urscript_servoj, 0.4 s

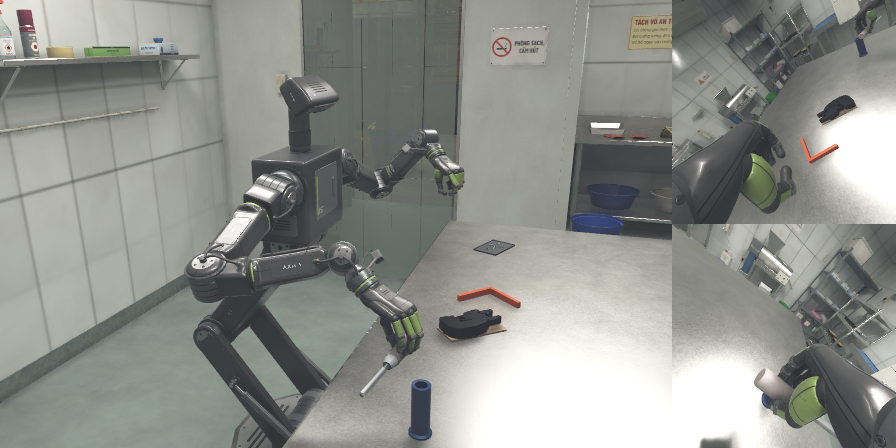R joints -14 69 14 119 40 -60 43, 450 -444 154, 21 -6 -98, 95 -24 21, 24, tips 14 24 124, 21 63 125, 4 63 125, -13 63 121, -28 60 109. L joints 18 62 14 123 89 -83 -6, 402 301 285, 16 -14 -98, -75 63 -21, 4, tips 18 -33 107, 18 -61 108, 6 -43 74, -10 -40 66, -21 -39 60. Torso joints 394. Base. Camera 706 -1468 749, -35 89 -30, 93 36 -2
servoj([-0.2522, 1.2122, 0.2524, 2.0854, 0.7052, -1.0544, 0.7571]) # right
rq_move(192) # right
set_thumb([0.014, 0.024, 0.124]) # right
set_index([0.021, 0.063, 0.125]) # right
set_middle([0.004, 0.063, 0.125]) # right
set_ring([-0.013, 0.063, 0.121]) # right
set_little([-0.028, 0.060, 0.109]) # right
servoj([0.3143, 1.0811, 0.2468, 2.1503, 1.5531, -1.4508, -0.1107]) # left
rq_move(244) # left
set_thumb([0.018, -0.033, 0.107]) # left
set_index([0.018, -0.061, 0.108]) # left
set_middle([0.006, -0.043, 0.074]) # left
set_ring([-0.010, -0.040, 0.066]) # left
set_little([-0.021, -0.039, 0.060]) # left
set_torso([0.394])
set_base([0.000, 0.000, 0.0000])

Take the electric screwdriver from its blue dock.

servoj([-0.2530, 1.2036, 0.2859, 2.0793, 0.7349, -1.0518, 0.7570]) # right
rq_move(231) # right
set_thumb([0.016, 0.058, 0.111]) # right
set_index([0.020, 0.043, 0.118]) # right
set_middle([0.004, 0.054, 0.121]) # right
set_ring([-0.013, 0.058, 0.120]) # right
servoj([0.3135, 1.0809, 0.2478, 2.1504, 1.5532, -1.4510, -0.1111]) # left
set_index([0.018, -0.060, 0.107]) # left
set_middle([0.006, -0.044, 0.074]) # left
set_little([-0.021, -0.039, 0.059]) # left
set_base([0.000, 0.000, 0.0001])
